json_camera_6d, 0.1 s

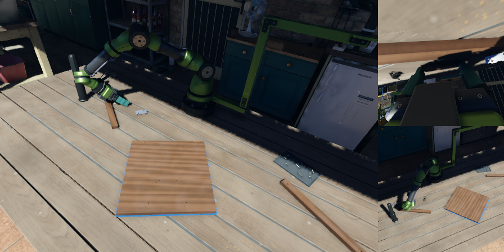R -337 -137 1050, 50 31 81, -62 -53 58, 84. Camera 593, 8 -78 -62
{"arm": {"position": [-0.337, -0.137, 1.050], "rotation": [-0.606, 0.792, 0.072, -0.618, -0.526, 0.584], "gripper": 0.084}}

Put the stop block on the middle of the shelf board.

{"arm": {"position": [-0.337, -0.140, 1.047], "rotation": [-0.617, 0.784, 0.066, -0.611, -0.530, 0.588], "gripper": 0.078}}
